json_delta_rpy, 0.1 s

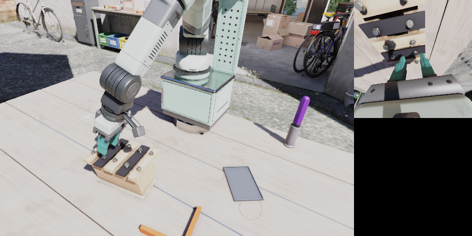R 489 -29 170, 7 -32 -94, 99 17 1, 37. Camera 818 418 596, -72 -45 -53, -55 84 2

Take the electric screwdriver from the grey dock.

{"arm": {"position": {"x": -8.8, "y": 19.0, "z": 4.1}, "rotation": {"roll": 0.2, "pitch": 0.1, "yaw": 1.9}, "grip": 0.47}}
